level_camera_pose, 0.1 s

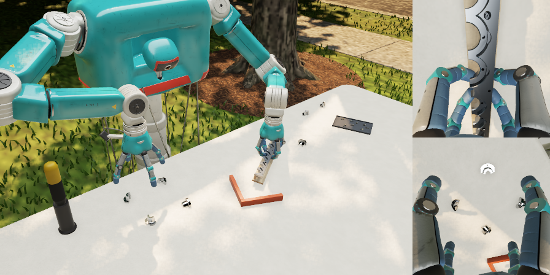R -182 605 798, 0 100 0, 78 0 62, 126, tips 0 -73 123, 72 0 123, 0 72 123, -72 0 123. L 224 706 1030, 0 100 0, 92 0 40, 28, tips 0 22 120, 19 0 119, 0 -19 119, -21 0 120. Base. Camera 734, 0 53 85, 100 0 0
R454651450500600500578500562126t500500500i500500500m500500500r500500500 L556676508500600500592500540028t500500500i500500500m500500500r500500500 B500500500

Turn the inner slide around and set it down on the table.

R454651450500600500579500562126 L556677508500600500592500540013t499488494i484496491m493521488r525497484
